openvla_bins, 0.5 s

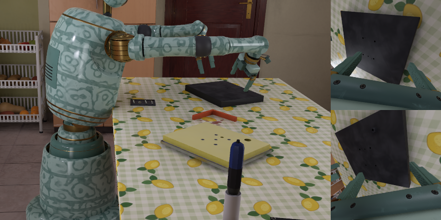R 343 -137 2104, -28 69 66, 42 71 -57, 108. L 211 -210 2305, 21 97 -10, -37 17 91, 110. Base. Camera 617, 4 -95 -31

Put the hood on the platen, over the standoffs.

129 137 134 130 130 130 250 135 137 141 117 113 130 255 128 128 128
